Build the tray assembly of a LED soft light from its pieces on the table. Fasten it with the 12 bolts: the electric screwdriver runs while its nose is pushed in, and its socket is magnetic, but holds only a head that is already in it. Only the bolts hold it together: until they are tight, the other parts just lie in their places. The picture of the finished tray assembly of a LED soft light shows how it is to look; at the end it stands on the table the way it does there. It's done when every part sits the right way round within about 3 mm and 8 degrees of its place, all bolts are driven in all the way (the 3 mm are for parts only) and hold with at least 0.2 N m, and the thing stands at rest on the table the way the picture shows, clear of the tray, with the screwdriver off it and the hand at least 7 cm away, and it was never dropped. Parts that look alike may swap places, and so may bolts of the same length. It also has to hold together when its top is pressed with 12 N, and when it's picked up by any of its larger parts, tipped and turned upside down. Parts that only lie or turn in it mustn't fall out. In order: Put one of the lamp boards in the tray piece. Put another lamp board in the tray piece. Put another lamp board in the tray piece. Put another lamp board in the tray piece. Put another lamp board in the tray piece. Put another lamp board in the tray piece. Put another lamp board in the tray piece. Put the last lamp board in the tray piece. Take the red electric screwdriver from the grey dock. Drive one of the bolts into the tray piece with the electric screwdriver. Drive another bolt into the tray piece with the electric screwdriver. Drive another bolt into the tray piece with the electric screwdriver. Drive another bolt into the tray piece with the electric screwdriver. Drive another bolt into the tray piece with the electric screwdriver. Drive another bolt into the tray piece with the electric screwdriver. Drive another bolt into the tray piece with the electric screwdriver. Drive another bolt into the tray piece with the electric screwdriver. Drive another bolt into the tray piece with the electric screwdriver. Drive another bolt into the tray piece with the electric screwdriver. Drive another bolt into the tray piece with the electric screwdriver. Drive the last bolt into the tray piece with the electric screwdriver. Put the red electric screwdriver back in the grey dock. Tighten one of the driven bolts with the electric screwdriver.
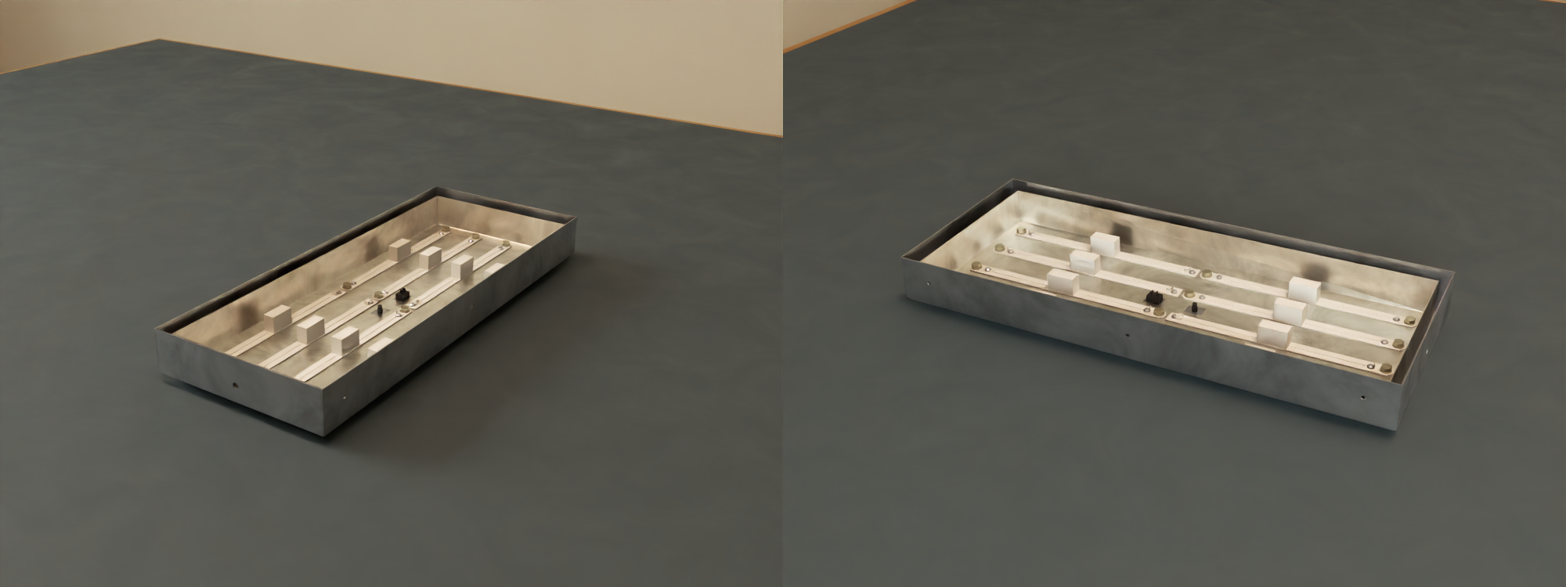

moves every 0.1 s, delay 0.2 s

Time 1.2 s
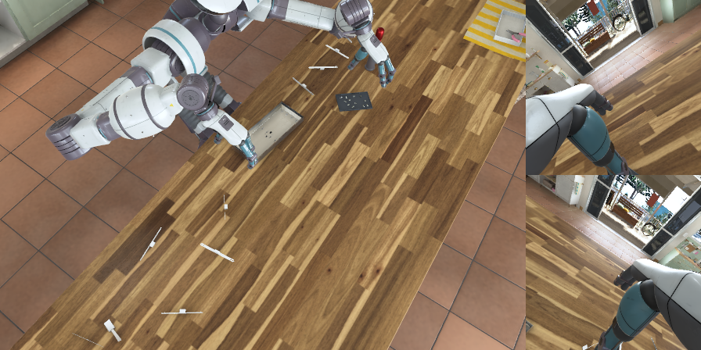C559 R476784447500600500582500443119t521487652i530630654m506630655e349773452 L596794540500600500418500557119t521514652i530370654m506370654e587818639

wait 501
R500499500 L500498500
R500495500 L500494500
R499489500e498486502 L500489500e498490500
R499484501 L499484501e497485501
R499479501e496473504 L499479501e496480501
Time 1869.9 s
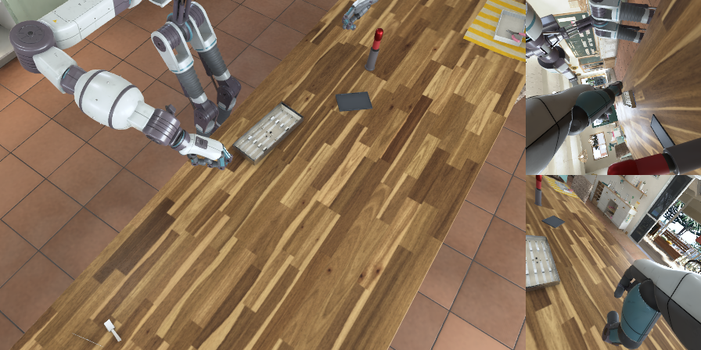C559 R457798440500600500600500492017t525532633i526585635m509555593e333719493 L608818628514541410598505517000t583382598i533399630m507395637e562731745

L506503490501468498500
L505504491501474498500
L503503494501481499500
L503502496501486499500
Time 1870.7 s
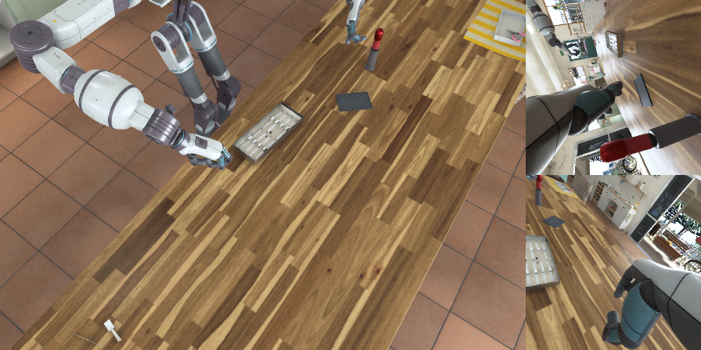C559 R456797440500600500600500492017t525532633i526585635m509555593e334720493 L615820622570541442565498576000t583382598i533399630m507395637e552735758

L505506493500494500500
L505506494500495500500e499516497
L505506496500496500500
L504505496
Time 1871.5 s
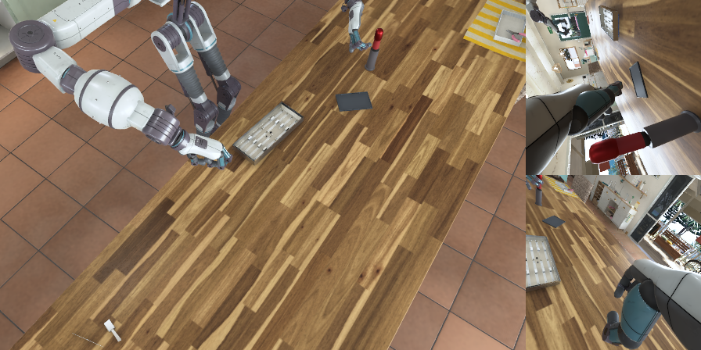C559 R456798441500600500600500492017t525532633i526585635m509555593e334719493 L618824618578542454552497585000t583382598i533399630m507395637e552744757

hold
hold
hold
hold
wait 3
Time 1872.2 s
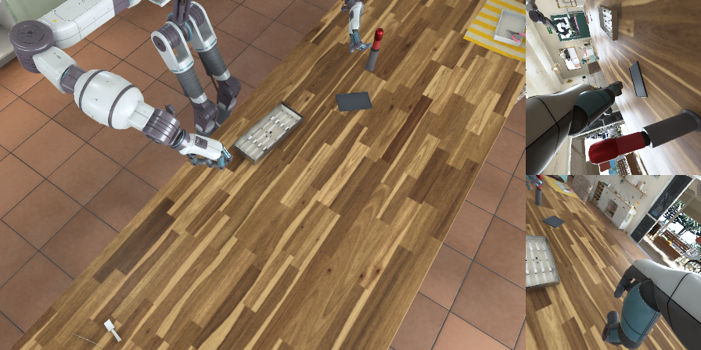C559 R456797440500600500600500492017t525532633i526585635m509555593e334719493 L618825618578542454552497585000t583382598i533399630m507395637e551745757

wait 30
L503500501
L506500501
L512502502
L517504503
L521504503
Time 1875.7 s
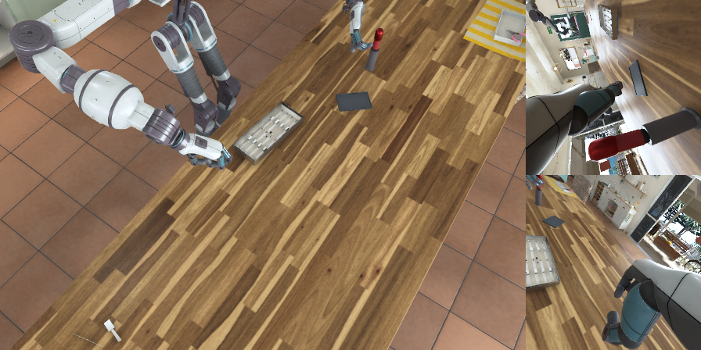C559 R456797441500600500600500492017t525532633i526585635m509555593e334719493 L620824619578541454552497585000t583382598i533399630m507395637e552744756

L523504503
L522503504500499500500
L521502504
L517500503
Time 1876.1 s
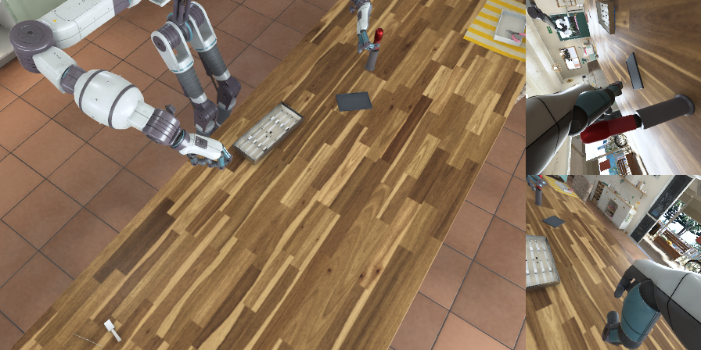C559 R456798440500600500600500492017t525532633i526585635m509555593e334719493 L629826620578541454552497585000t583382598i533399630m507395637e556741752

L514499502
L510499502
L508500502
L506500502
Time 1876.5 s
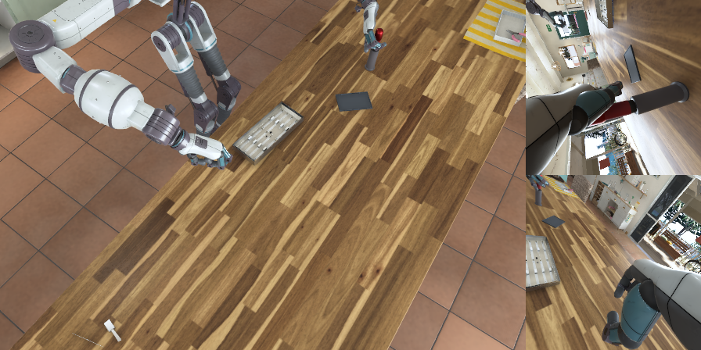C559 R456797440500600500600500492017t525532633i526585635m509555593e334719493 L636826621579541454551497586000t583382598i533399630m507395637e558739750

L504500501
L502500500
hold
hold
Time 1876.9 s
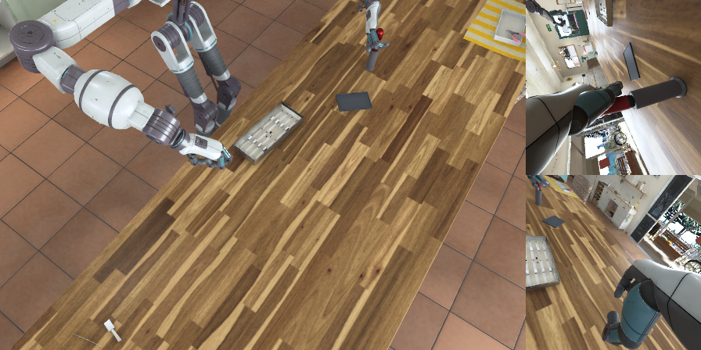C559 R456797441500600500600500492017t525532633i526585635m509555593e334719493 L638826622579541454551497586000t583382598i533399630m507395637e559739749

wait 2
Li500510496m500511496
Li500516492m500518491
L501500500500501501500i500516491m500517490
L501500499i500514490m500515489
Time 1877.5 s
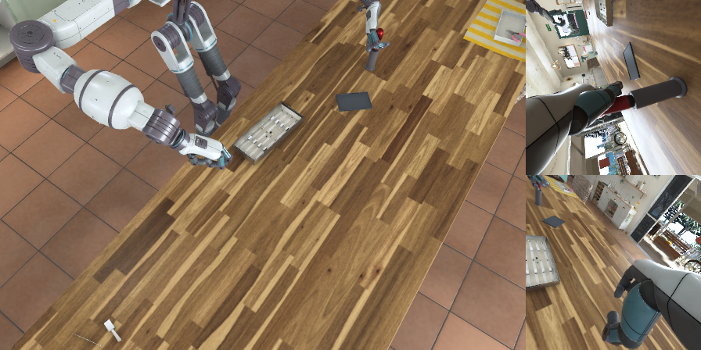C559 R456797440500600500600500492017t525532633i526585635m509555593e334719493 L638826622579541454551497586000t583382598i533405627m507401635e559739748

L501500498i499512489m500499501
L500501497m500500501
Lt499500500i500502498m500503497
L499500498t497499500i500503497m500505496
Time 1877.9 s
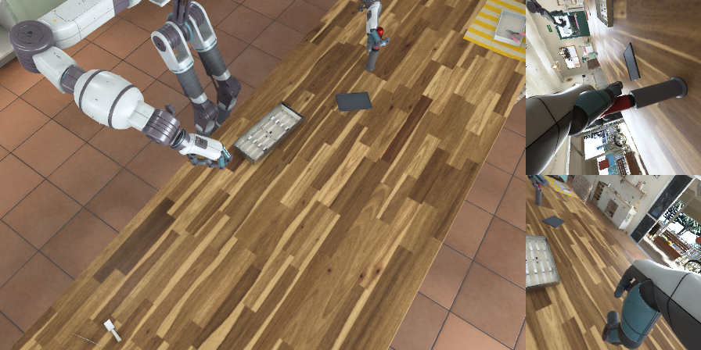C559 R456798440500600500600500492017t525532633i526585635m509555593e334719493 L638827621578542454552497585000t583382598i532423615m507414627e560738748

L498500498t496498500i500504496m500506495
Lt494497499i500505495m500506494
L499499499t494497499i500505494m500507493
Lt494497499i500505494m500506493
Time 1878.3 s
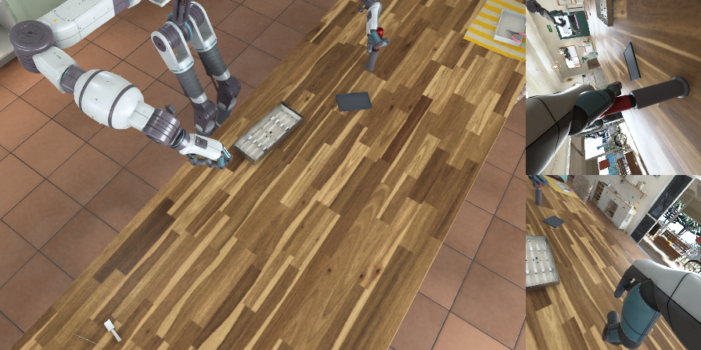C559 R456797440500600500600500492017t525532633i526585635m509555593e334719493 L638827620578542454552497585000t580381598i532426613m507420622e560739747

Lt495498499i500504494m500505495
Li500504494m500504494
Li501504494m500504494
Lt498500499m500504494
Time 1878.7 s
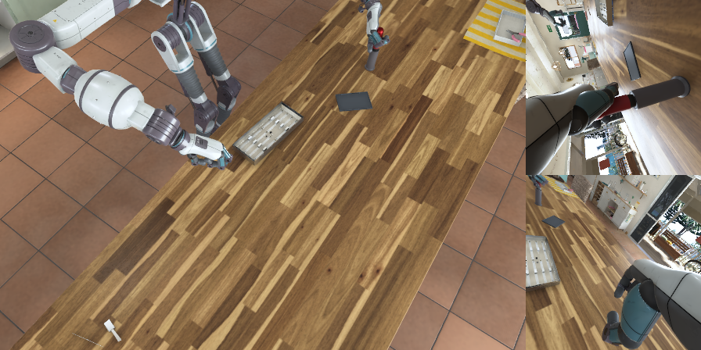C559 R457798440500600500600500492017t525532633i526585635m509555593e334719493 L638826620578541454552497585000t573378597i531430610m507427614e560739747

L498499500i501504494m500504494
L498497500m500503494
L498495500i500504494m500503494
L498491500m500503494
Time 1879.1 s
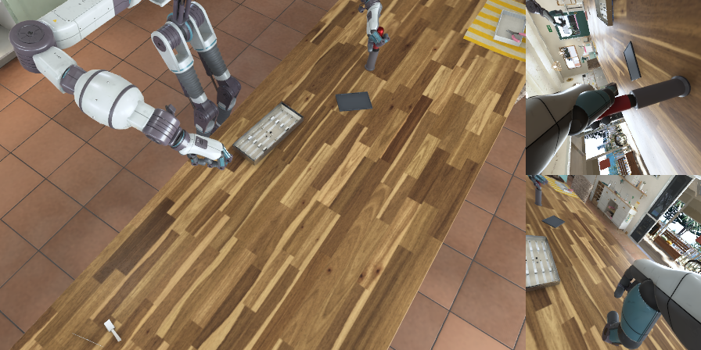C559 R457798440500600500600500492017t525532633i526585635m509555593e334719493 L638826620578541454552497585000t571377596i532435608m507432606e560739747

L498487500i500503494m500502494
L498483499i500503494m500502494
L499480499t502500501i500503494m500502494
L500478499t506502502i500503494m500502494
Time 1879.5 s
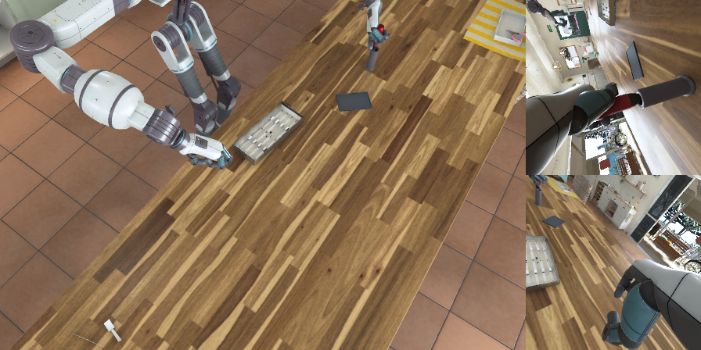C559 R457797441500600500600500492017t525532633i526585635m509555593e334719493 L638822620578541454552497585000t571377595i532438606m507435600e560737748

L501475498t508503502i500503494m500502494
L501472497t510504502i500503494m500502494
L500472497i500503494
L499473498i500503494m500502494e500480502
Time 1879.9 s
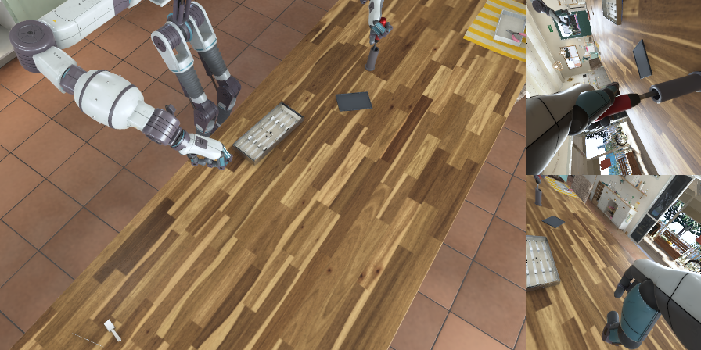C559 R457797440500600500600500492017t525532633i526585635m509555593e334719493 L638813619578541454552497585000t577379597i531441604m507438598e559732750

L499474499i500503494m500501494
L500471498i500503494m500501493
L501470498i500502493m500501493
L498480498i500502493
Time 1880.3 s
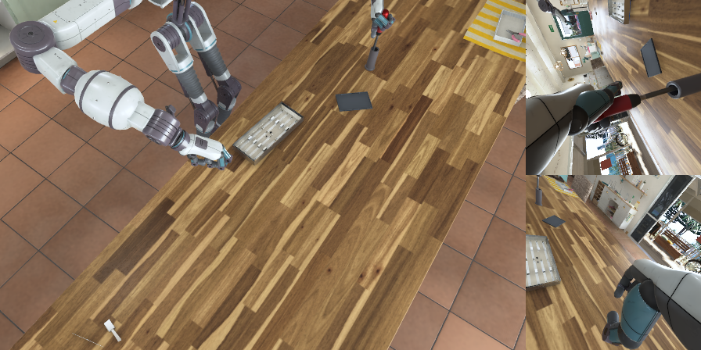C559 R457798441500600500600500492017t525532633i526585635m509555593e334720493 L638802619578541454552497585000t583381598i531444602m507441597e558726751

L498486498i500502493m500501493
L500489499i500502493
L500495500i500502493m500500493
Li500502493m500500492
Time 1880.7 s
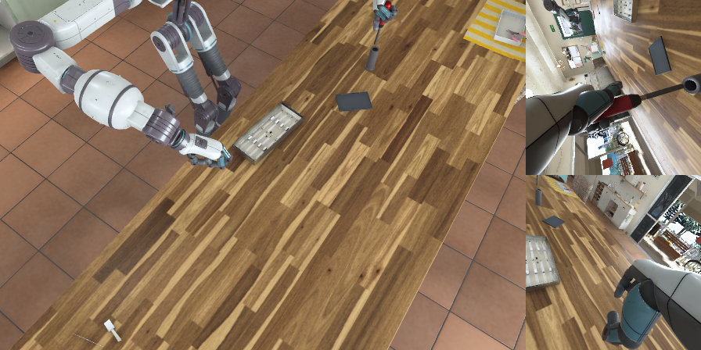C559 R456798440500600500600500492017t525532633i526585635m509555593e333720493 L638793618578542454552497585000t583381598i531446601m507444595e557719752

hold
Li500502493m500500492
hold
Li500502493m500500492
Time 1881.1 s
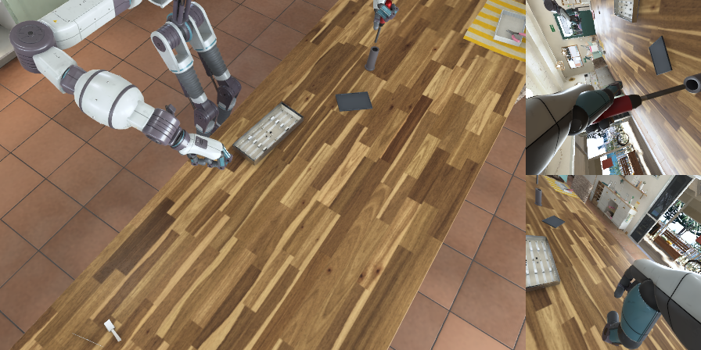C559 R456797441500600500600500492017t525532633i526585635m509555593e333720493 L638793618578542454552497585000t583382598i531448599m507446594e557718752

Li500501493m500499492
Li500501492m500499492
Li500501492m500499491
hold
